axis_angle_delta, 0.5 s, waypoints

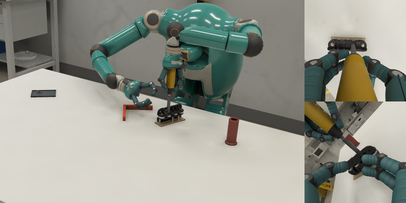R 496 -38 87, 25 97 -7, 70 -23 -68, 21, tips 0 -20 130, 12 19 131, -12 18 130. L 517 45 158, 5 -1 -100, 88 -48 5, 23, tips 0 20 145, 12 -19 146, -12 -20 146. Base. Camera 2035 654 772, -84 -38 -38, -43 90 5

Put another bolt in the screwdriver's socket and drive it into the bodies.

right position: 0.1 0.0 0.0; gripper: 2.2; thumb: 0.0 0.0 0.0; index: 0.0 0.0 0.0; middle: 0.0 0.0 0.0
left position: 0.1 0.0 -1.6; rotation: 0.68 0.73 0.04 0.2; gripper: 0.7; thumb: 0.0 -1.9 -0.8; index: 0.0 1.4 -0.5; middle: 0.0 1.6 -0.6
